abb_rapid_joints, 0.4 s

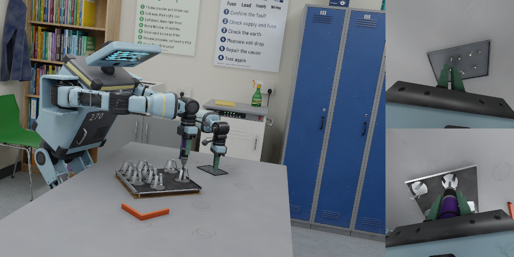R joints 121 4 -91 54 -87 91 -5, 625 -35 169, 1 0 -100, 81 -58 1, 33. L joints 105 29 -84 55 -99 82 -111, 649 281 31, -1 0 -100, -68 73 1, 8. Torso joints 384. Base. Camera 1483 -1687 649, -44 88 -20, 88 47 11
T_ROB_R: MoveAbsJ [121.5,4.5,-91.4,53.8,-87.2,90.8,-5.0], vmax, fine, tool0;
T_ROB_R: g_MoveTo 33.0;
T_ROB_L: MoveAbsJ [104.9,28.8,-84.3,54.9,-99.1,82.2,-111.2], vmax, fine, tool0;
T_ROB_L: g_MoveTo 7.9;
Set_torso [384.3];
Set_base [0.0,0.0,0.0];

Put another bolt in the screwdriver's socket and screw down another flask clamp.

T_ROB_R: MoveAbsJ [121.1,4.3,-91.5,53.4,-87.3,90.4,-5.2], vmax, fine, tool0;
T_ROB_R: g_MoveTo 0.0;
T_ROB_L: MoveAbsJ [104.3,29.1,-84.5,55.8,-99.4,81.7,-110.2], vmax, fine, tool0;
T_ROB_L: g_MoveTo 8.9;
